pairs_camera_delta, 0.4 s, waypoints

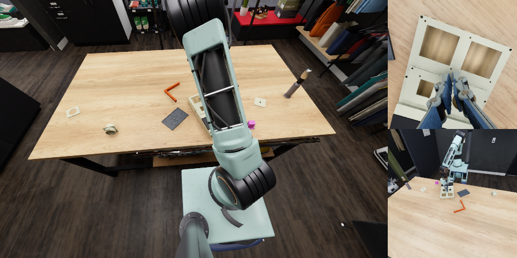R 75 -184 798, -1 50 87, 50 -75 44, 5. Base. Camera 1428, 0 -50 -86

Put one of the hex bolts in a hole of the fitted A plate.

position x=+3 y=+0 z=+5 rotation rx=-0.3 ry=+13.0 rz=+22.0 grip=-5
